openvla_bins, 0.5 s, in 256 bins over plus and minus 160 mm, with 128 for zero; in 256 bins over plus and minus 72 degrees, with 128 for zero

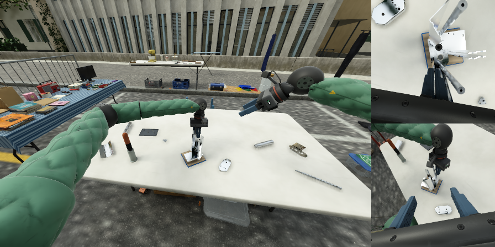R 261 -61 551, -59 37 72, 54 -47 69, 69. L 83 81 823, -1 93 37, -100 0 -3, 1. Base. Camera 671, 0 -83 -56

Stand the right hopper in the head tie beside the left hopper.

128 128 128 128 128 128 161 129 133 121 138 126 126 1 128 128 128
